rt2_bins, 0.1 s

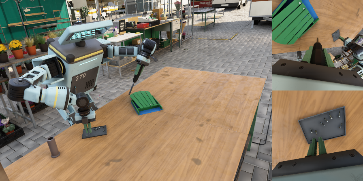R 429 -308 798, 0 0 -100, 73 68 0, 8. L 501 134 1021, -22 -47 -85, 6 -88 47, 33. Base. Camera 1285 -902 1484, -56 72 -41, 81 58 -9

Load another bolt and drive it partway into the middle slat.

0 126 130 126 128 128 130 234 128 128 128 128 128 128 255 128 128 128
